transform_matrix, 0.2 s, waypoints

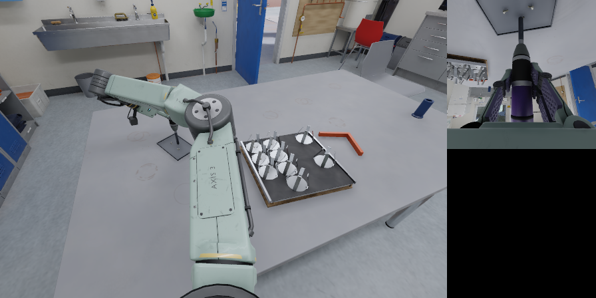R 880 157 141, 40 -60 -69, 84 55 1, 32. Base. Camera 239 -4 546, 74 -3 -67, -4 -100 0
matrix: -0.371 0.836 0.404 0.880 0.581 0.549 -0.601 0.157 -0.725 0.011 -0.689 0.141; gripper: 0.032
base: 0.000 0.000 0.000

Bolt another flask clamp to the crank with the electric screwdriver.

matrix: -0.367 0.839 0.402 0.880 0.583 0.544 -0.603 0.155 -0.725 0.012 -0.689 0.150; gripper: 0.020
